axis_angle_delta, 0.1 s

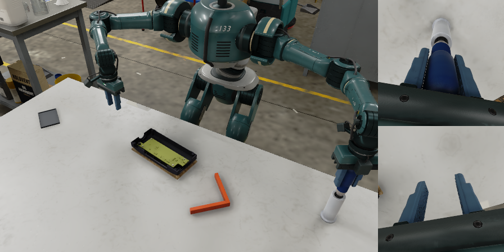R 448 -260 106, 0 1 -100, -16 -99 -1, 40. L 464 617 172, 0 0 -100, -50 87 0, 34. Base. Camera 1180 531 854, -66 -39 -64, -51 86 0

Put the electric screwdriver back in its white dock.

right position: 0.0 0.0 0.0
left position: -0.1 -0.1 -1.1; rotation: 0.43 -0.89 0.15 0.1; gripper: 0.0
base: 0.0 0.0 0.0
